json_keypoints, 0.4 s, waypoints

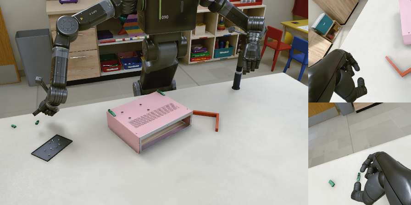R 191 -720 68, -13 -75 -65, -86 41 -30, 15, tips 18 26 106, 17 68 107, 7 44 74, -10 40 66, -21 39 59. L 442 208 255, 0 0 -100, -82 58 0, 8, tips 17 -30 106, 18 -64 108, 6 -43 74, -10 -41 66, -22 -39 59. Base. Camera 1395 -541 792, -81 27 -52, 32 95 0
{"right": {"points": [206.1, -629.9, 146.4, 206.0, -726.7, 73.4, 175.9, -712.6, 63.1], "thumb": [17.7, 25.9, 106.4], "index": [17.4, 67.8, 107.5], "middle": [6.6, 43.6, 74.2], "ring": [-9.9, 40.1, 66.0], "little": [-20.9, 39.4, 59.4]}, "left": {"points": [442.0, 208.3, 374.6, 430.2, 216.5, 254.6, 453.3, 200.0, 254.6], "thumb": [17.2, -30.2, 106.3], "index": [17.7, -63.7, 107.9], "middle": [6.1, -43.5, 74.0], "ring": [-9.6, -40.6, 65.6], "little": [-21.6, -38.9, 59.4]}, "base": [0.0, 0.0, 0.000]}

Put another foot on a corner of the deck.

{"right": {"points": [179.6, -631.2, 143.2, 204.7, -721.6, 66.4, 170.0, -721.3, 62.6], "thumb": [16.7, 24.9, 106.4], "index": [17.4, 68.2, 107.3], "middle": [6.6, 43.6, 74.3], "little": [-20.7, 39.4, 59.5]}, "left": {"points": [442.1, 208.3, 374.6, 430.3, 216.4, 254.6, 453.3, 200.0, 254.6], "thumb": [17.1, -30.1, 106.3], "index": [17.6, -63.4, 107.8], "middle": [6.0, -43.6, 74.3], "ring": [-9.6, -40.6, 65.7], "little": [-21.5, -38.9, 59.5]}, "base": [-0.1, -0.1, 0.000]}
